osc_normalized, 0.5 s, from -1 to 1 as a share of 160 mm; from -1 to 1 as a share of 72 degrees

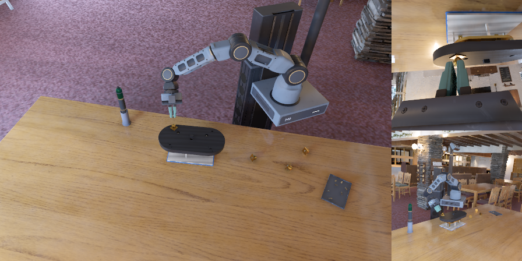R 19 -605 145, 62 -16 -76, 23 97 -2, 6. Base. Camera 969 -854 1088, -63 25 -73, 35 94 1

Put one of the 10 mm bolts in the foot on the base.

[0.068, -0.015, -0.163, 0.034, -0.007, 0.000, 1.00, 0.000, 0.000, 0.000]
